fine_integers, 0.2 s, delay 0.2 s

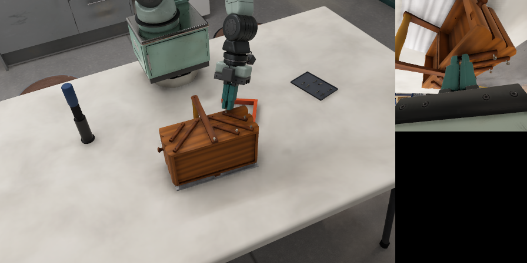R 470 22 181, 31 -34 -89, 77 64 3, 6. Camera 1240 -337 920, -67 22 -70, 39 92 -8
46972,2173,18096,11522,24296,-2439,617

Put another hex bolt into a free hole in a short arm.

46974,2158,17647,11529,24323,-2444,1
